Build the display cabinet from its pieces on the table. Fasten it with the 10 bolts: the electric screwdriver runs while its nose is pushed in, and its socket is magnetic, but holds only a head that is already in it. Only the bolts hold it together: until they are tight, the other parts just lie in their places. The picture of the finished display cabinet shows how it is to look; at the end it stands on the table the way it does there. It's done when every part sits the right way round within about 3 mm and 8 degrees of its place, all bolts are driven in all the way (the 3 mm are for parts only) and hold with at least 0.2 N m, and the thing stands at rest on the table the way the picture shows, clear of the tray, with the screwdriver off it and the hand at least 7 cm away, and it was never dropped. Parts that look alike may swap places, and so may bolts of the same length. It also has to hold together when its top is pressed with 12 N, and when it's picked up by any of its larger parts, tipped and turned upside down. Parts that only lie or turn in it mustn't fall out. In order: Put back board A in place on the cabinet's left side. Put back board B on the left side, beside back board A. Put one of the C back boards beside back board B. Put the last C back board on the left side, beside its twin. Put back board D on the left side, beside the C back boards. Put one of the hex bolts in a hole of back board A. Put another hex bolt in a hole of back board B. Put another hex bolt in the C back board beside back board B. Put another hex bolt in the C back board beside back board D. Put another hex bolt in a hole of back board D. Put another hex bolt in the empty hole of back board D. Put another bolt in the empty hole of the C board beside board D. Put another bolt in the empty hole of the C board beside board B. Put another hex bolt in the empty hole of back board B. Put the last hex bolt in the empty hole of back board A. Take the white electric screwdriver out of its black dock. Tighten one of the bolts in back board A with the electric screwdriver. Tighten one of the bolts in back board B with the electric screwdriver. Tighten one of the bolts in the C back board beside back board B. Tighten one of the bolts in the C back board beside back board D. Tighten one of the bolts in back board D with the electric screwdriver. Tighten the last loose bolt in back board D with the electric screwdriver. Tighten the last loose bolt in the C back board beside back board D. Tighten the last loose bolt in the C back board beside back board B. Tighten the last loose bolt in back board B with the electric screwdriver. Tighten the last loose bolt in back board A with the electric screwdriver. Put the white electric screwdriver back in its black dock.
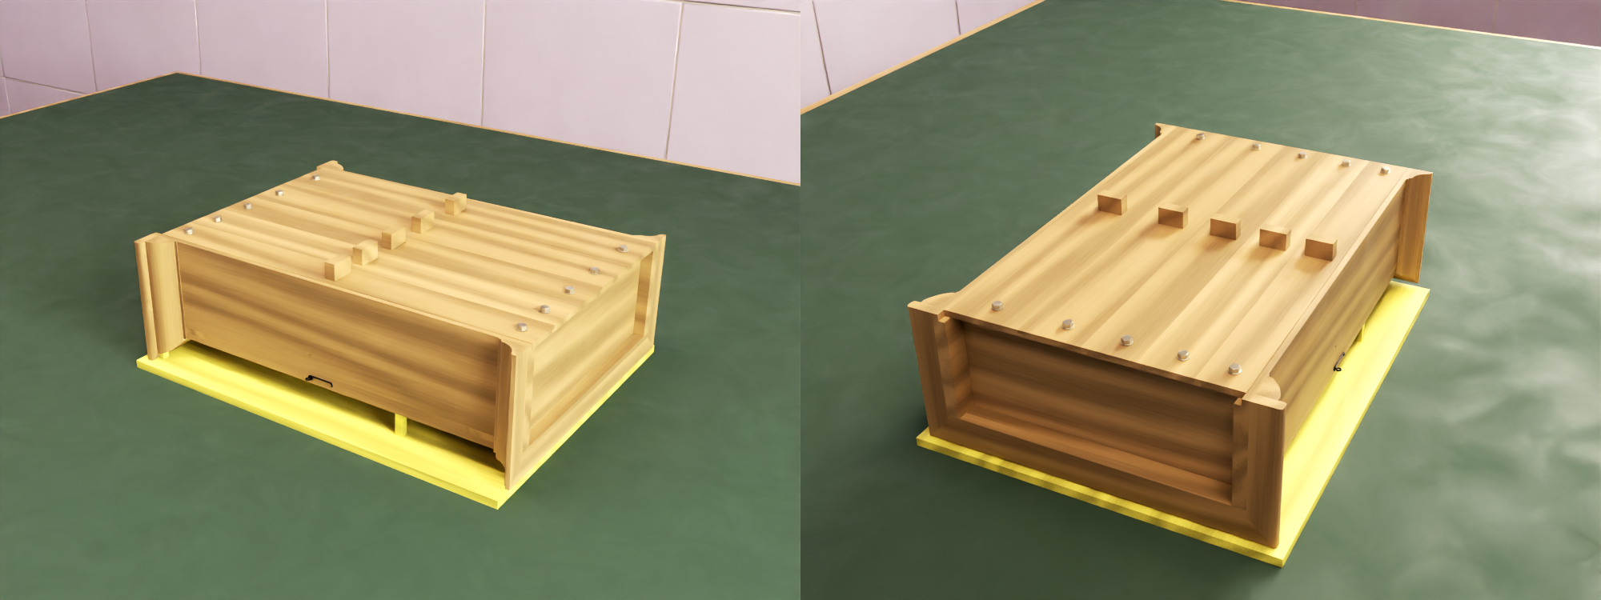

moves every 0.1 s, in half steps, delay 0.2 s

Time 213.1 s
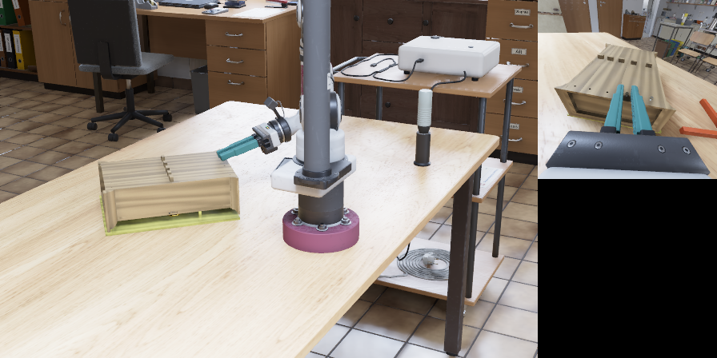C521 R469665715410527466464497593013

hold
hold
hold
hold
hold
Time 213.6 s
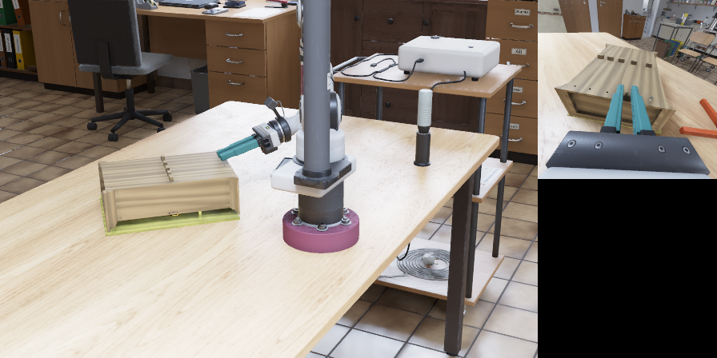C521 R469665715410527466464497593013

hold
hold
hold
hold
hold
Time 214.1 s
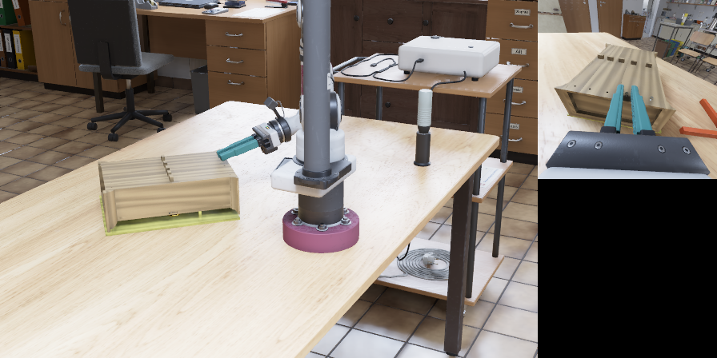C521 R469665715410527466464497593013

hold
hold
hold
hold
hold
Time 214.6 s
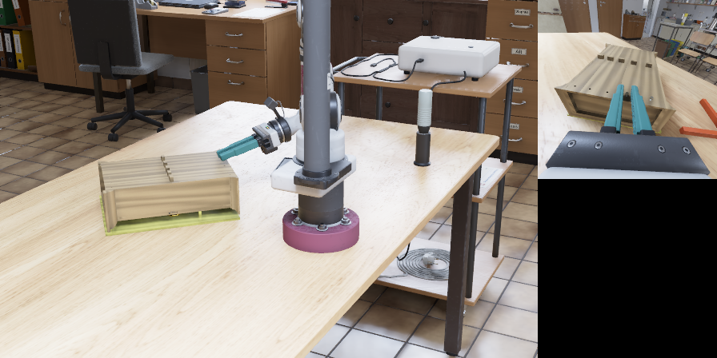C521 R469665715410527466464497593013

hold
hold
hold
hold
hold
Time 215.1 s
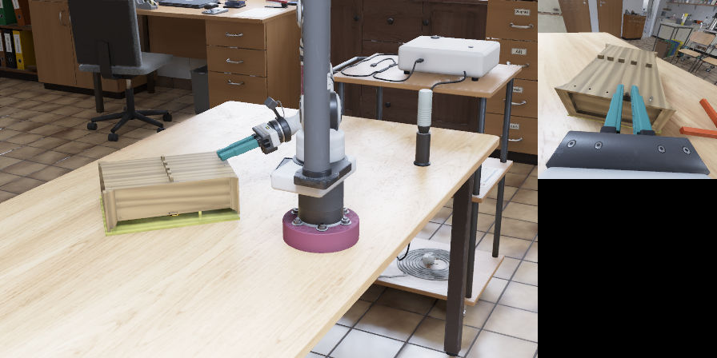C521 R469665715410527466464497593013

hold
hold
hold
hold
hold
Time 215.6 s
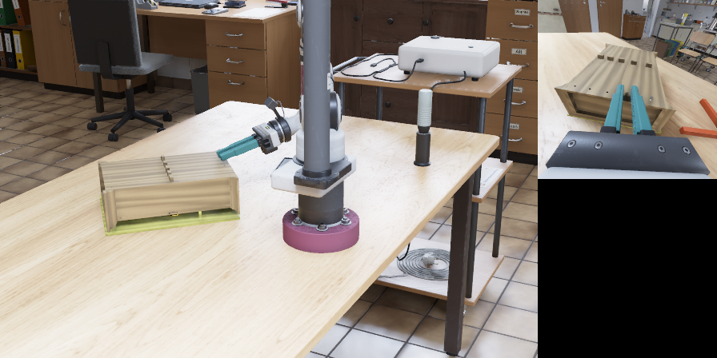C521 R469665715410527466464497593013

hold
hold
hold
hold
hold
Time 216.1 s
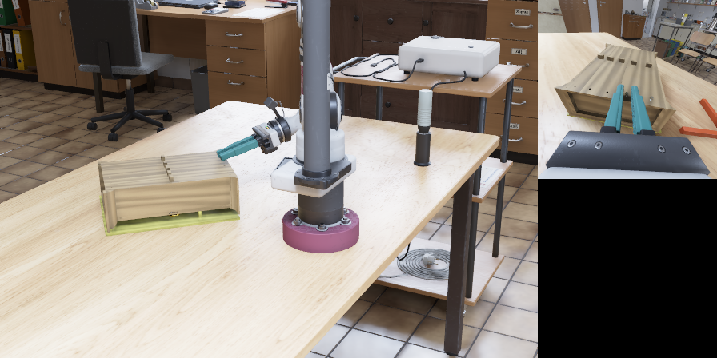C521 R469665715410527466464497593013

hold
hold
hold
hold
hold
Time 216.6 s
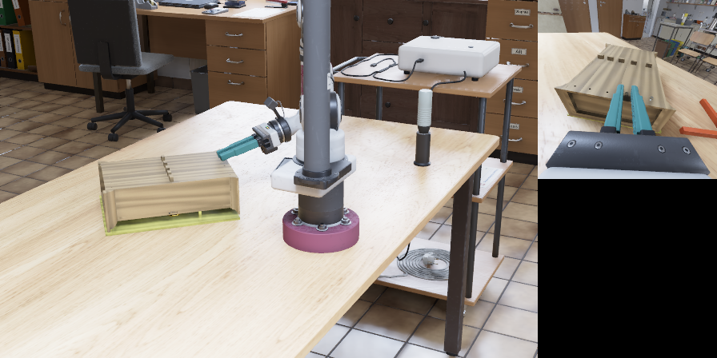C521 R469665715410527466464497593013

hold
hold
hold
R500494500
R500486504501502497500
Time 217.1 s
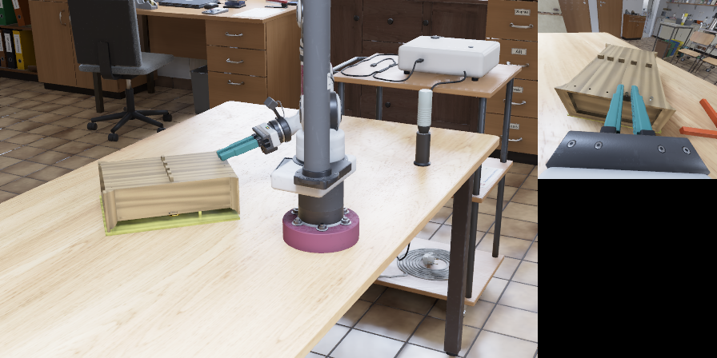C521 R469665715410527466464497593013

R498478516502508493500
R495474530502514488500
R495478547504520483500
R496484560505524479504
R499492563506528476500
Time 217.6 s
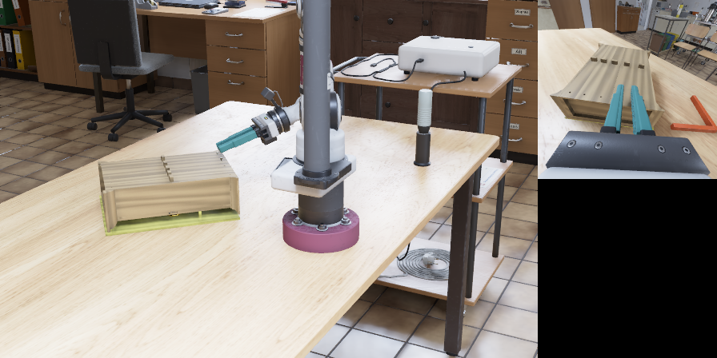C521 R468661719410533473471498596013

R501498564506530476500
R506506564503530475500
R510510563501530474500
R513514561499530475500
R515518561499530475500
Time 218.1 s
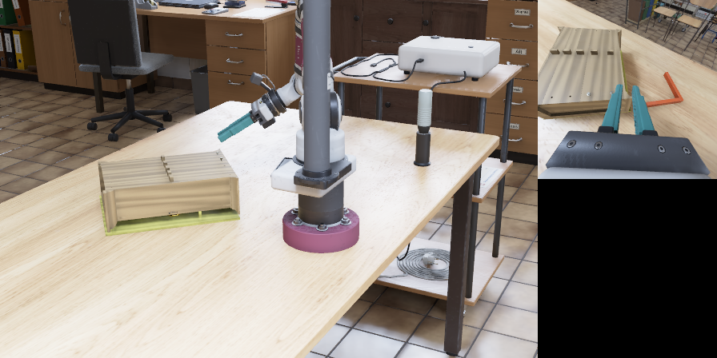C521 R468660736416554497495498600017

R520522561499530475503
R525524557498530473500
R528524556496530474500
R530526555494530474497
R532528550492530475500
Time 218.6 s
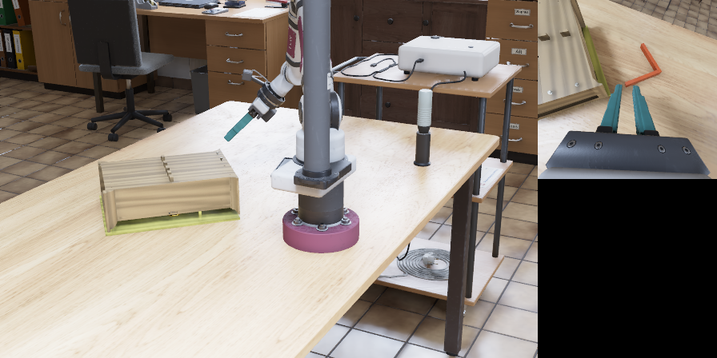C521 R474666752432572515521499598020

R537528544490530474497
R540526540488530475500
R539526538489528477500
R542526535489528478500
R544524530487528479500
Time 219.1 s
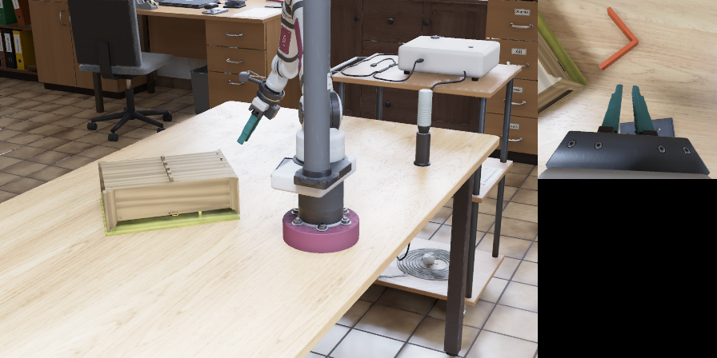C521 R483672764455586523546500589017

R547524527485528478500
R551526525485528478500
R554528522483530479500
R555526519484530481500
R556526517482528481500
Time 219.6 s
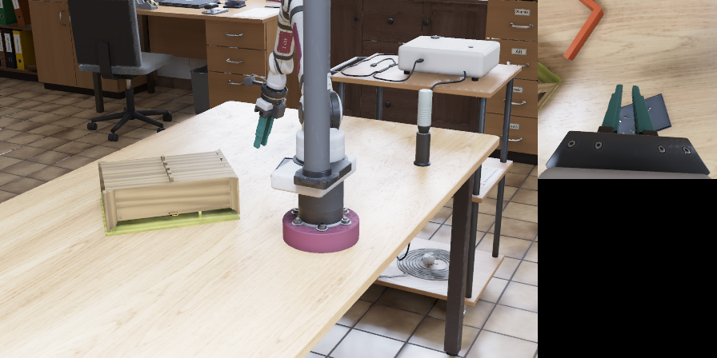C521 R495679772477595520566501575017

R555528515480528482500
R553528509479528485500
R550524506482526486500
R536518505487518488500
R523510504491512493500
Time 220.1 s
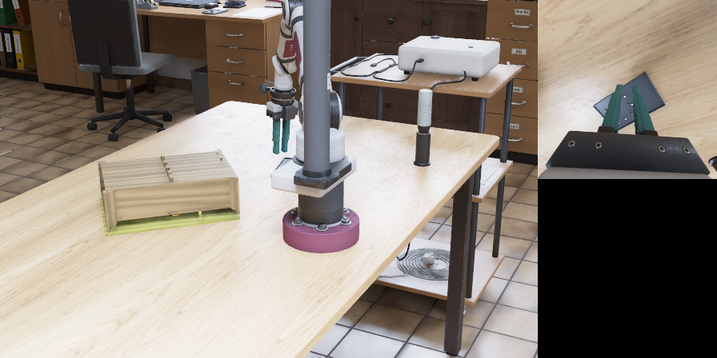C521 R509685775495600506584501555017

R513504501
hold
hold
hold
hold
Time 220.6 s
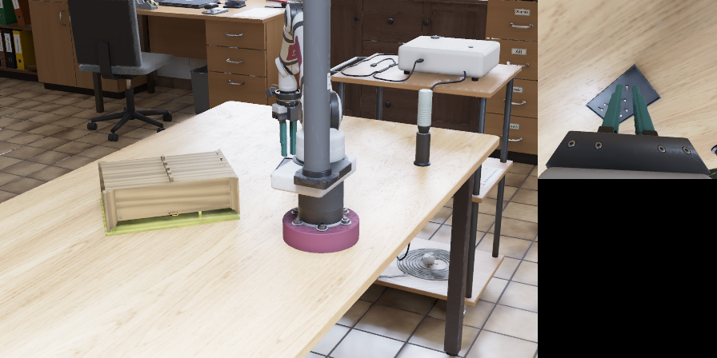C521 R514687776499600500588501548017

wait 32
R500504500500500500495
R500510500
R499516498
R499520498500502500500
R502522499
R502518499
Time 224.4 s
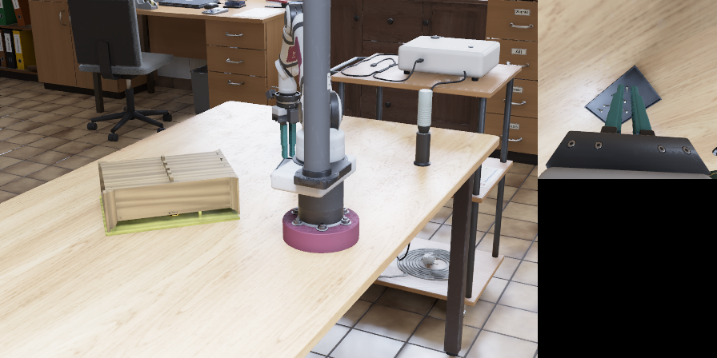C521 R514689776499600500588501548012

R500510500
R500504500
R501502502
hold
hold
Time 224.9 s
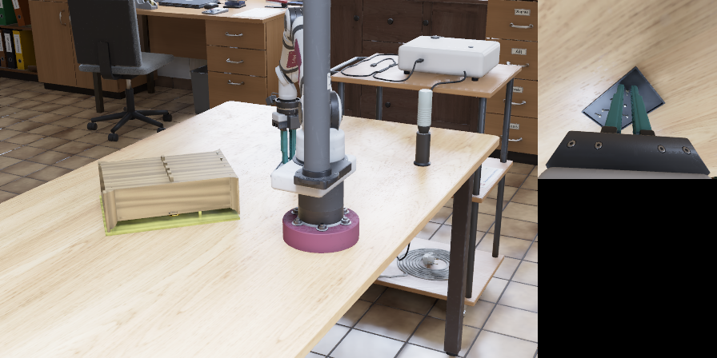C521 R514693776499600500588501548012

R500500500500500500488
hold
hold
hold
hold
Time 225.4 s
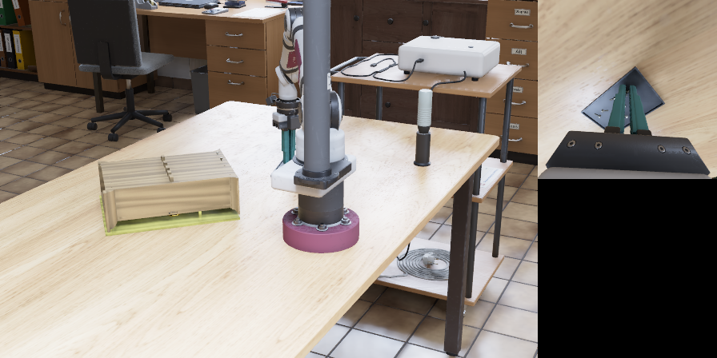C521 R514693776499600500588501548006

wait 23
R499494498
R498486494502498499500
R492476490503492501500
R485470482506486504500
R475468475510478509500
R470470467513472510500
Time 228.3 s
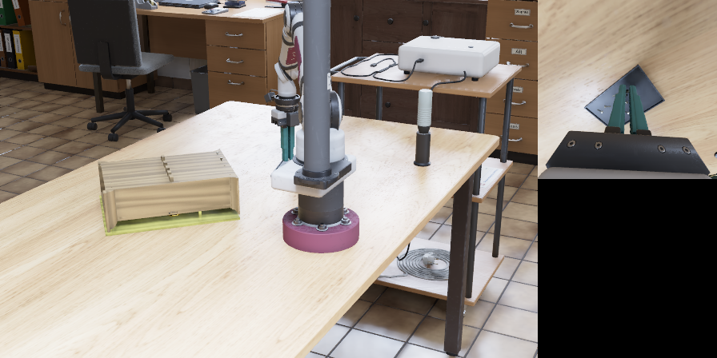C521 R513689774499600502586500551006

R465474460513470512500
R464478458513470512500
R466480457512468515500
R466480457510468515500
R466482457510468515500
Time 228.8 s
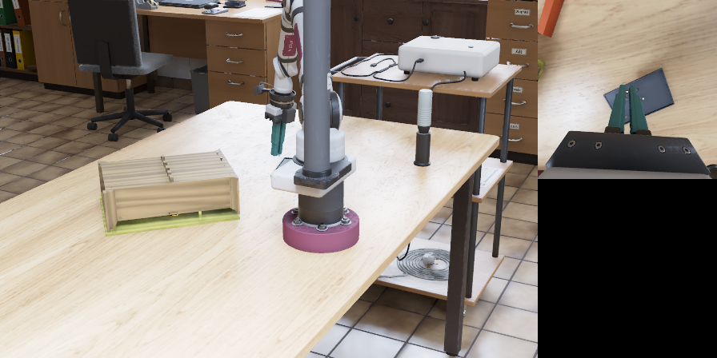C521 R504682765487598514570500571006

R468484457510468515500
R469482459509468518500
R469480460507466519500
R471482460507466519500
R471484460505468519500
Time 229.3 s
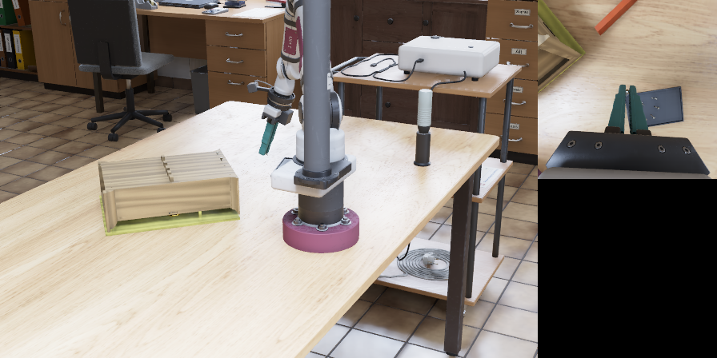C521 R495677754469593517546500589006

R469484460504468520500
R469484459504466520500
R471482458504466522500
R472482457502468523500
R473480459500468522500
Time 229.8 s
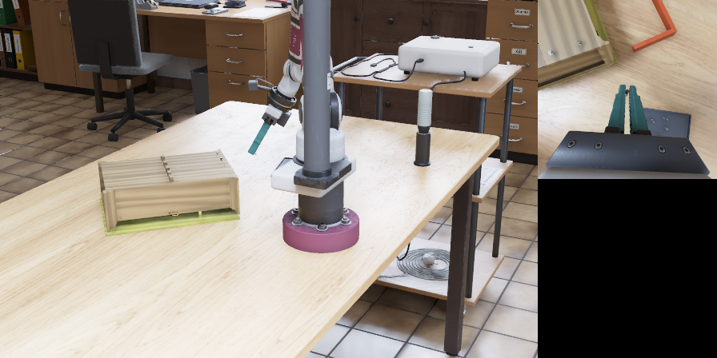C521 R487672742447585508515500599006

R472480457499466520500
R474482456497466520500
R476482456497466520500
R476482456495468521500
R478480455494468522500
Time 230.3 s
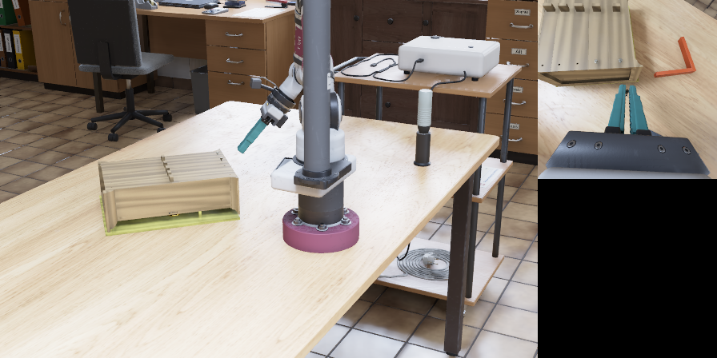C521 R480668731434575492488500599006

R478480455493466520500
R479482457493466520500
R482486460492470518500
R487490466493476516500
R490496476494482511500
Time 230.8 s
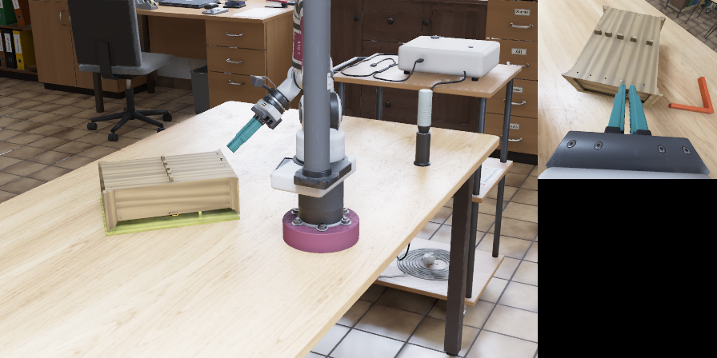C521 R475663719428562468460500592006

R495500487496488506500
R498500494
hold
hold
hold
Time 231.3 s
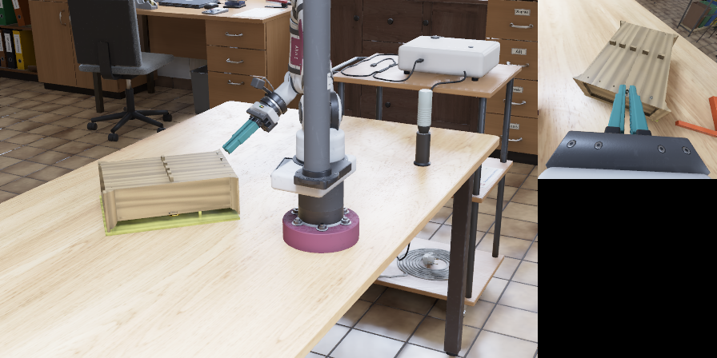C521 R473662715428556458449500586006

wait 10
R499500498
R497502486
R492502473
R491504467
R492508464
R495512470
R496514478501498502500
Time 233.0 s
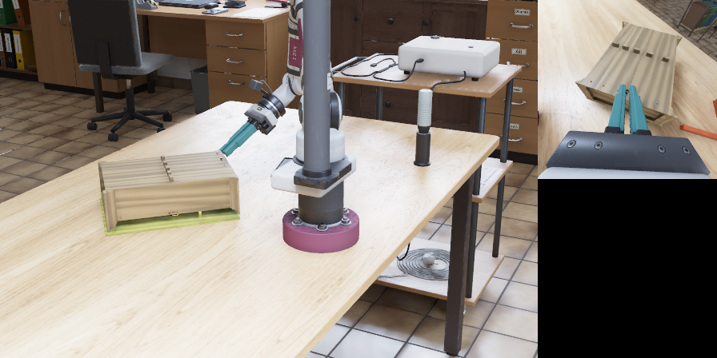C521 R471662710428556458449500586006

R497512488
R498508494
R499506498
hold
R500502500
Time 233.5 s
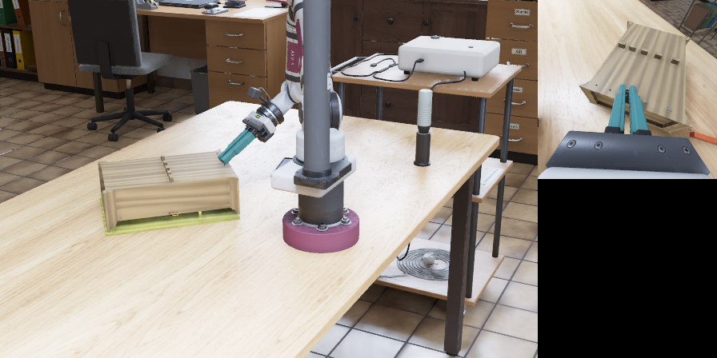C521 R470665705428555458449499586006

R497500499
hold
R497500499499500503500
R497502499496500506500
R499502498495500509500
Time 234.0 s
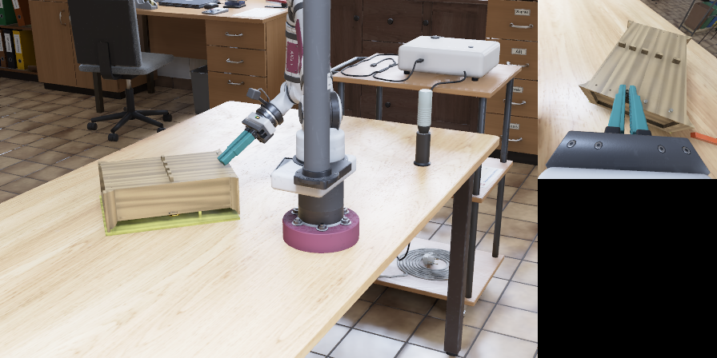C521 R470666705428555458449499586006

R499502498495500509500
R499502498495500510500
R500502500495500510500
R500500500493500509500
R500500500493500509500
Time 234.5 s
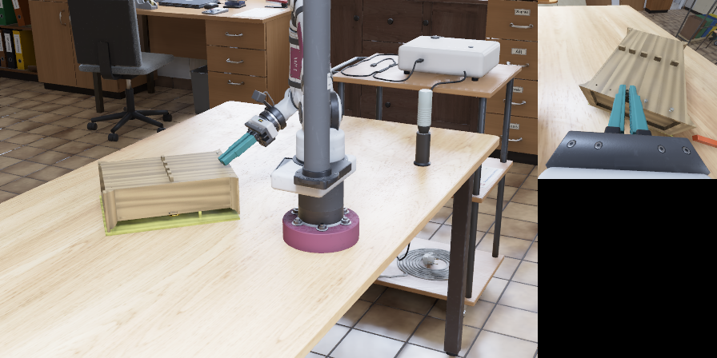C521 R471666705424548455449499586006

R500500500495500509500
R500500500495500509500
R500500500495500509500
R500502500495500509500
R500502500495500509500
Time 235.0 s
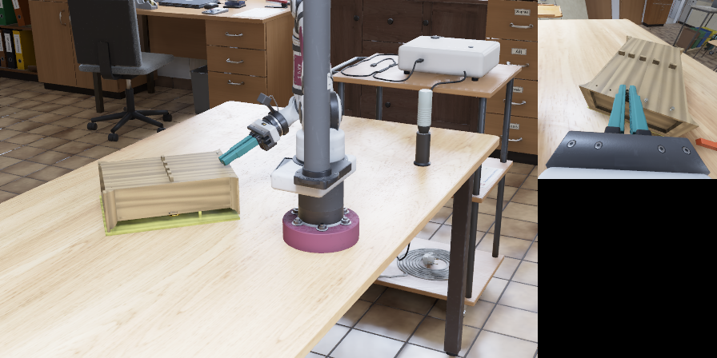C521 R471666705421539453449499586006

R500500500495500509500
R500500500495502509500
R500500500497500508500
R500502500497500508500
hold
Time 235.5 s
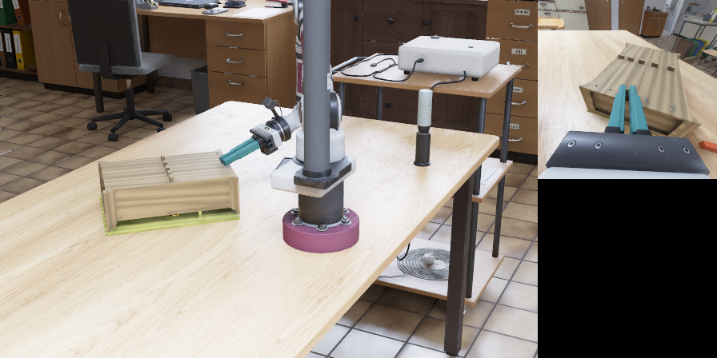C521 R471666705418530452449499586006

hold
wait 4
R498500501500500500514
R498500501500500500507
hold
hold
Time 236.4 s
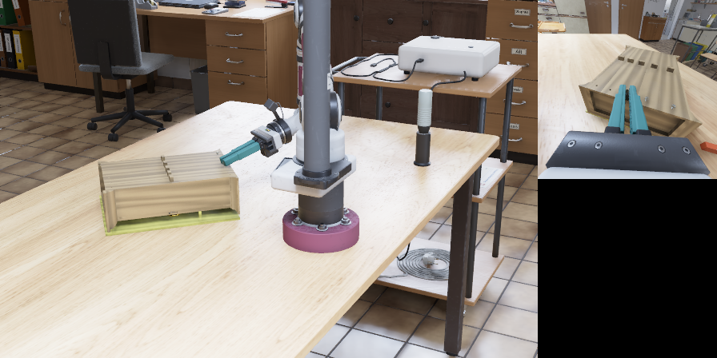C521 R471666705417528451449499586006

hold
hold
hold
hold
hold
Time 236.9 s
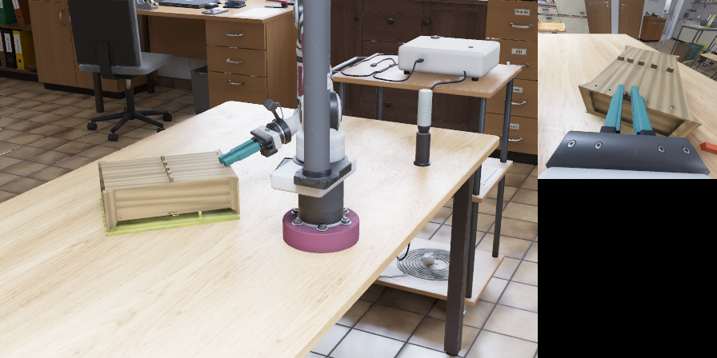C521 R471666706417527451449499586013

hold
hold
hold
hold
hold
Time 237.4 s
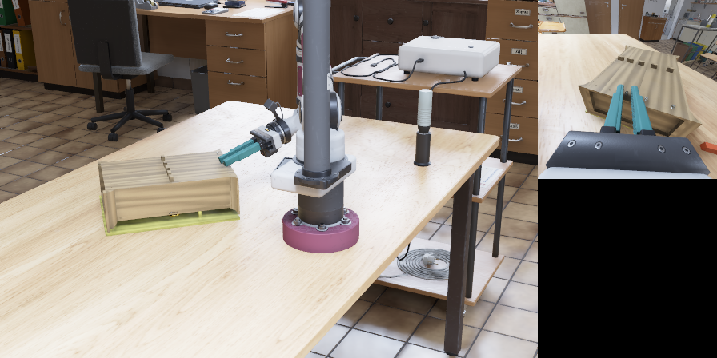C521 R471666706417527451449499586013

hold
hold
hold
hold
hold
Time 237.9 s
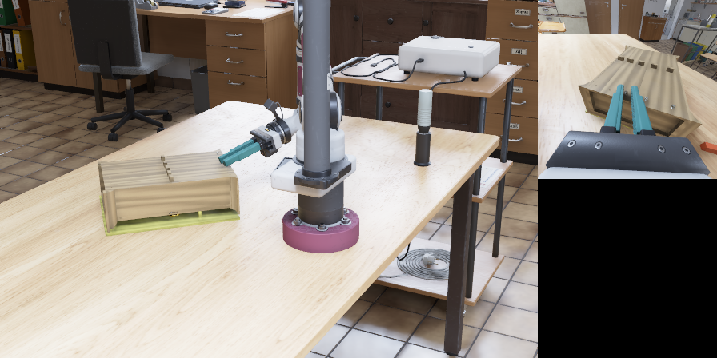C521 R471666706417527451449499586013

hold
hold
hold
hold
hold
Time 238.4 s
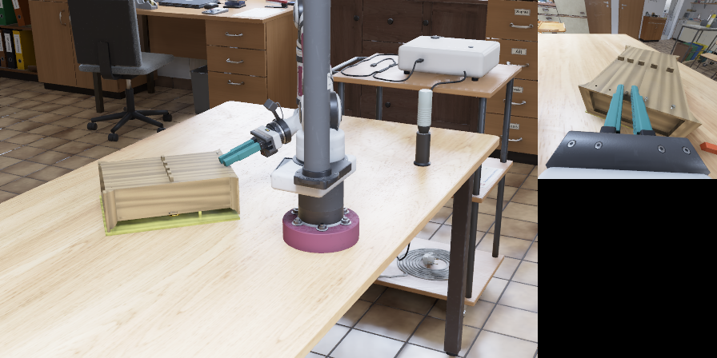C521 R471666706417527451449499586013

hold
hold
hold
hold
hold
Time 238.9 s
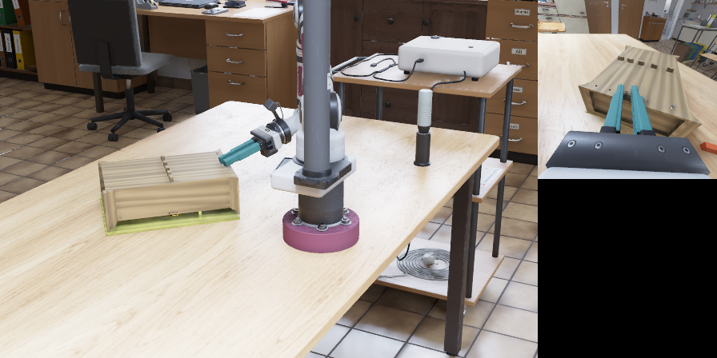C521 R471666706417527451449499586013

hold
hold
hold
hold
hold
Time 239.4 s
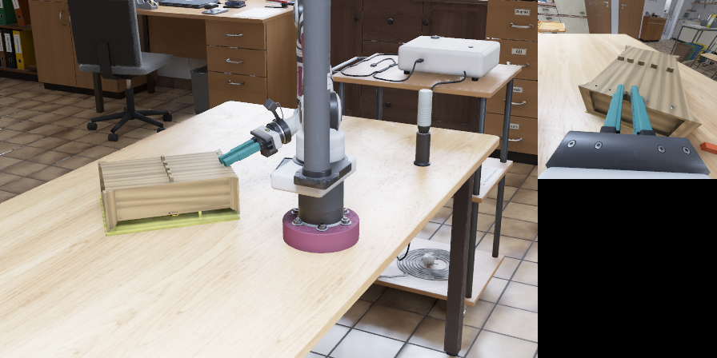C521 R471666706417527451449499586013

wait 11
R500498500
R502492499
R503484503503498501500
R506474509510494503500
R510472513519488503500
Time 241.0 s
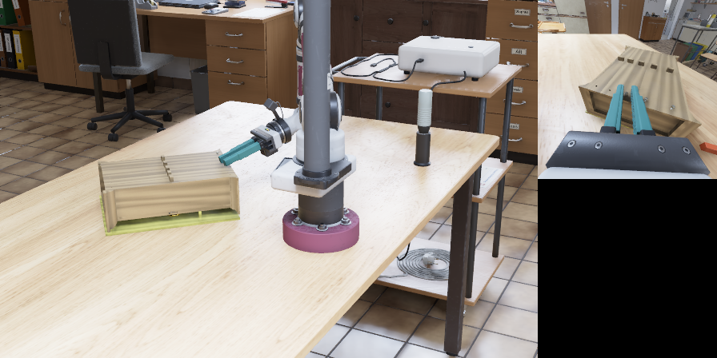C521 R471665705417528451449499586013

R514478518526484505500
R517486521528482506500
R520498522531480507500
R520506524531478507500
R518510525530478505500
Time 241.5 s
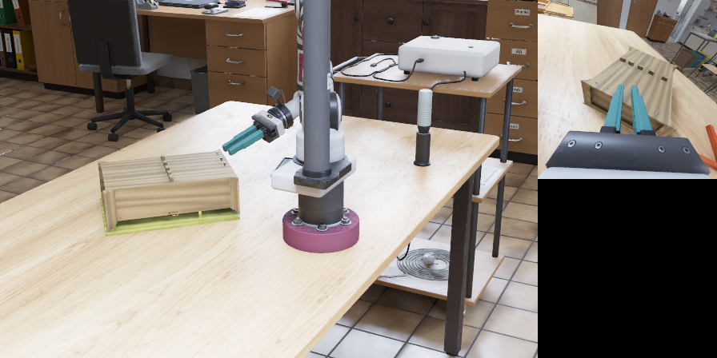C521 R474659709422534448440482578013

R518512523530478505500
R516512524531478507500
R516512524531478507504
R516512524531476507500
R516512524530476505500
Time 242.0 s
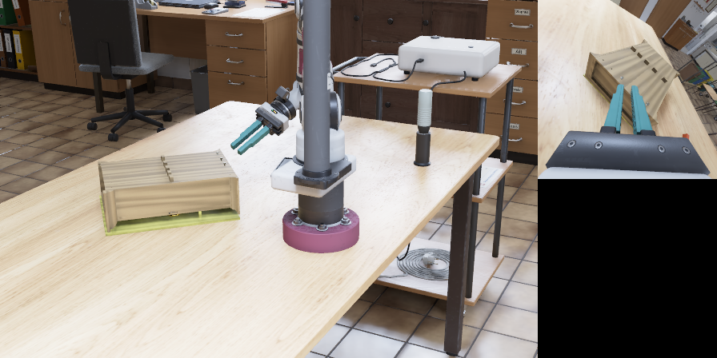C521 R479662716430544444428458556013

R516512524528476506497
R517514526528476506500
R518514525528476506500
R520512524528474506500
R520512522528474506500
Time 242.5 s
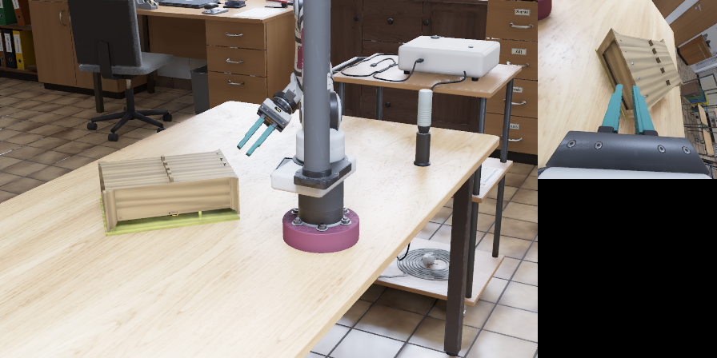C521 R483665722440555442423442526017

R518512523528474506500
R518512525526474507500
R518512525526472507500
R518512525526472507504
R518514525526472505500
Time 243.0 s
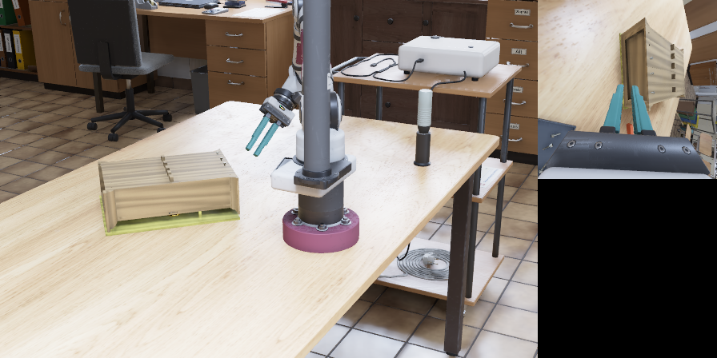C521 R489668728449566444425435491014

R518514525526472505500
R518512525526472505500
R518512523526472505500
R518512523526470505500
R517510526523470504500
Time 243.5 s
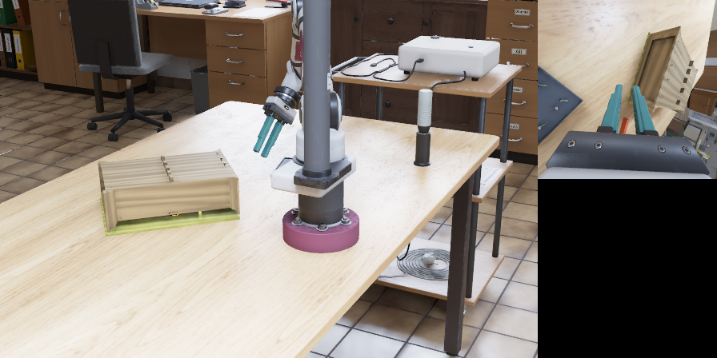C521 R494671734459575449436436458018

R517510526523470504503
R517512526523470504500
R517512526523468504500
R518512525522468502496
R518510525522468502500
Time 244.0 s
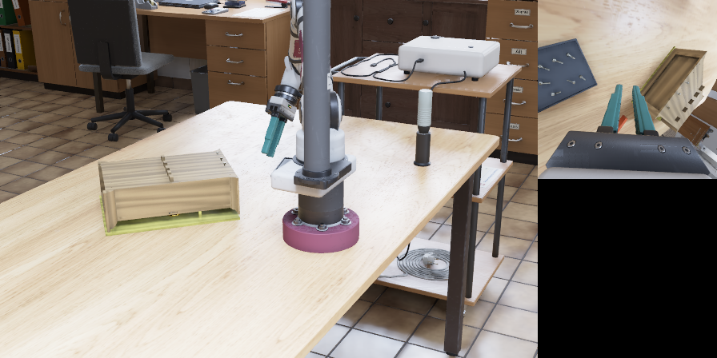C521 R499675741469584456455446429021

R520510524522468502500
R520510524520468503500
R518510525520468501500
R518512525520468501500
R518512525520468501500
